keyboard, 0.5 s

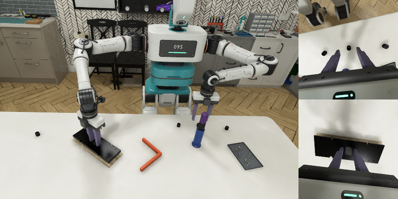R -238 670 580, -1 100 0, 81 1 -58, 37. L 310 656 751, 0 100 0, 100 0 -4, 62. Base. Camera 718, 2 58 81, 100 -4 0

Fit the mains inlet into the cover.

R> r2
